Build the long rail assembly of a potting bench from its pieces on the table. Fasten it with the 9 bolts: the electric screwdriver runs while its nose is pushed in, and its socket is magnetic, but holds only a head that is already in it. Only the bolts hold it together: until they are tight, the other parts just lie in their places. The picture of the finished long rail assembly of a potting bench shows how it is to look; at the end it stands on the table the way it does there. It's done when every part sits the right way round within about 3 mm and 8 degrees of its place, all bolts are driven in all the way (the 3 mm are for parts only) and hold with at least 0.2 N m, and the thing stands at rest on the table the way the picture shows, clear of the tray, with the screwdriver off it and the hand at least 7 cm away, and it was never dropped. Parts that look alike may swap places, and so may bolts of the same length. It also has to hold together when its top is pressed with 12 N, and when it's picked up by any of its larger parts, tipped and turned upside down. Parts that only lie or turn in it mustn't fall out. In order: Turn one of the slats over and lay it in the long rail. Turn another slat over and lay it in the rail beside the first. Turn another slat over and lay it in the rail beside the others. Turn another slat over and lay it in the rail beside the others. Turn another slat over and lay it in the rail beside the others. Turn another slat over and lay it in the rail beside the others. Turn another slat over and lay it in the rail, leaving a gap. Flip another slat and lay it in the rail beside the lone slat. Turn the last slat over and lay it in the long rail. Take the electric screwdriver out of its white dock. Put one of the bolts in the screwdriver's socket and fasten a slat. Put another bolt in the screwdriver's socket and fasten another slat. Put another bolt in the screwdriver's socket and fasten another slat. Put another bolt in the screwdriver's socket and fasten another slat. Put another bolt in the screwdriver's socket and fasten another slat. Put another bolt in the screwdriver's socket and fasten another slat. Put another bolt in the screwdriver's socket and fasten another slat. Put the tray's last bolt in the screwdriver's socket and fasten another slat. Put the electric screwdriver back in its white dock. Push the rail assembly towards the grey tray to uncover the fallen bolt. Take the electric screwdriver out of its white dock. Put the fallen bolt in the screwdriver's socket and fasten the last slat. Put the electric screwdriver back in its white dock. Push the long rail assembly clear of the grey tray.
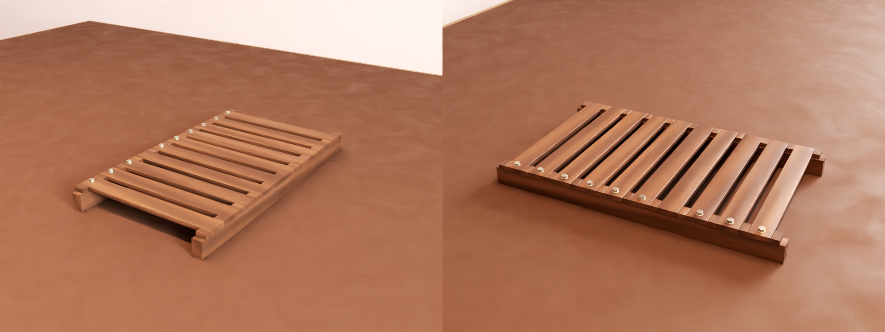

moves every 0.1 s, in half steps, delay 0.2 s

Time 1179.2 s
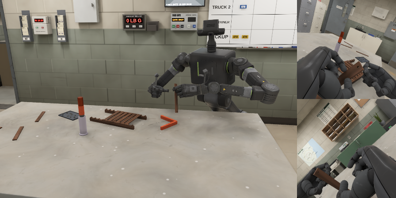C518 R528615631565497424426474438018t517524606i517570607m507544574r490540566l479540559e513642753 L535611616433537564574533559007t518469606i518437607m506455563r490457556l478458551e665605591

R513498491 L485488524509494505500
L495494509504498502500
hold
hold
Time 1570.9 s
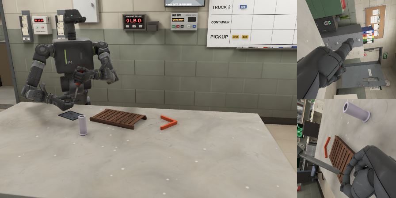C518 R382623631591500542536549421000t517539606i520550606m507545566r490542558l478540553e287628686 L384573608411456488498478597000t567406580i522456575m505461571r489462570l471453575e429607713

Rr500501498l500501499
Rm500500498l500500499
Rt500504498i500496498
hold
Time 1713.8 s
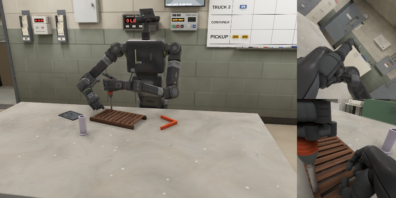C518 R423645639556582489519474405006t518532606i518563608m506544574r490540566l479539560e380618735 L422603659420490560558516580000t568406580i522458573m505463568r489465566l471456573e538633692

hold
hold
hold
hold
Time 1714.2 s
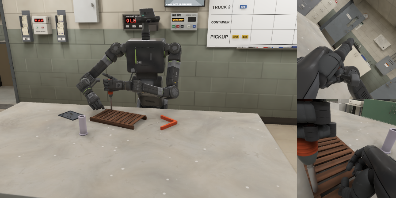C518 R423645639556582489519474405006t518532606i518563608m506544574r490540566l479539560e380618735 L422603659421490560558516580000t568406580i522458573m505463568r489465566l471456573e538633692

hold
L504506498
hold
hold
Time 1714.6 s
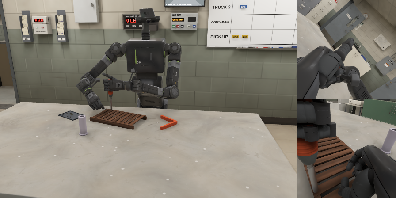C518 R423645639556582489519474405006t518532606i518563608m506544574r490540566l479539560e380618735 L422603659421490560558516580000t568406580i522458573m505463568r489465566l471456573e538633692

hold
hold
hold
hold
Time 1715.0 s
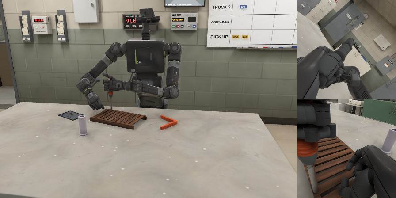C518 R423645639556582489519474405006t518532606i518563608m506544574r490540566l479539560e380618735 L422603659421490560558516580000t568406580i522458573m505463568r489465566l471456573e538633692

L502506500
hold
hold
L504504498r499499496
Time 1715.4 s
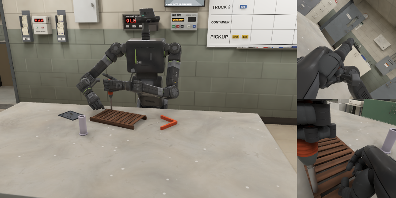C518 R423645639556582489519474405006t518532606i518563608m506544574r490540566l479539560e380618735 L422604659421490560558516580000t568406580i522458573m505464568r489465566l471456573e538633692

hold
hold
hold
hold
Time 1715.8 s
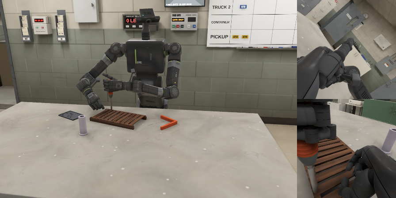C518 R423645639556582489519474405006t518532606i518563608m506544574r490540566l479539560e380618735 L422604659421490560558516580000t568406580i522458573m505464568r488465566l471456573e538633692

hold
Li500500495
hold
hold
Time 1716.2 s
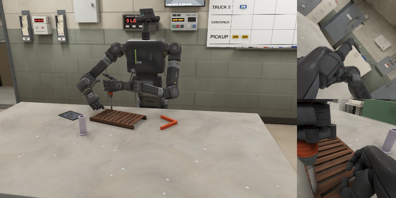C518 R423645639556582489519474405006t518532606i518563608m506544574r490540566l479539560e380618735 L422604659420490560558516580000t568406580i522458573m505464568r488465566l471456573e538633693

L502506498
hold
hold
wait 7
Le463516544
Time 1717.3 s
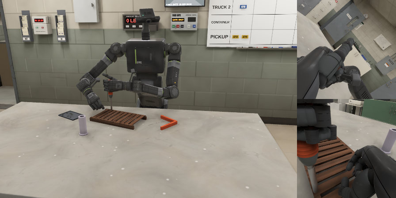C518 R423645639556582489519474405006t518532606i518563608m506544574r490540566l479539560e380618735 L422604659421490560558516580000t568406580i522458573m505464567r488466566l471456573e538633692

hold
hold
Lm500498495r500499496
hold
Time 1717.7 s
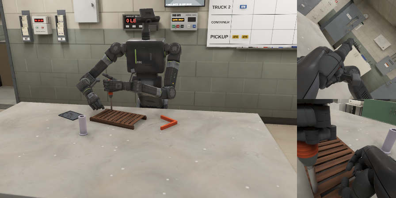C518 R423645639556582489519474405006t518532606i518563608m506544574r490540566l479539560e380618735 L422604659420490560558516580000t568406580i522458573m505464567r488466566l471456573e533635698

hold
hold
hold
hold
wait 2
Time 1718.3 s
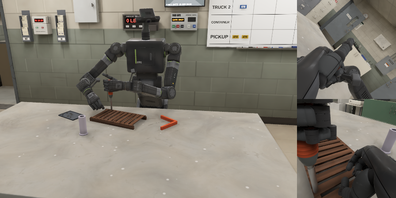C518 R423645639556582489519474405006t518532606i518563608m506544574r490540566l479539560e380618735 L422604659421490560558516580000t568406580i522458573m505464567r489466566l471456573e533635698

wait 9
R502502500 L504504498
R502512500500500502500 Le509500495
R502522498 L504502498e513498489
R502526498 Le514496487
R502524498 L502502498e514494487
R502518500 L502502498e514494486
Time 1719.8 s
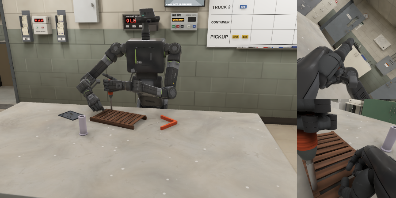C518 R423648639556582489519474405006t518532606i518563608m506544574r490540566l479539560e381619735 L422604659420490560558516580000t568406580i522458573m505464567r489466566l471456573e534635696

R502508502 Le514496486
R502504502502502502500 L504500498e514496487
L504498498e511494489
Rt499498501 L504496500
